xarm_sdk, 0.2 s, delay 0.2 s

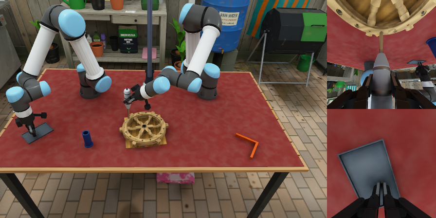R 480 -646 29, 0 0 -100, 87 49 0, 5. L 373 -111 195, -40 -66 -64, 85 -53 1, 37. Camera 1388 25 1001, -76 5 -65, 3 100 4
right.set_servo_cartesian([479.9, -646.4, 28.7, -179.8, 0.1, 119.1])
right.set_gripper_position(48)
left.set_servo_cartesian([373.1, -111.3, 194.6, 178.7, 50.1, 57.0])
left.set_gripper_position(369)

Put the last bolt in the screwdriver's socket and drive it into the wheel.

right.set_servo_cartesian([480.3, -645.6, 28.7, -179.8, 0.1, 119.1])
right.set_gripper_position(0)
left.set_servo_cartesian([374.3, -112.4, 207.8, 178.7, 50.1, 57.0])
left.set_gripper_position(271)
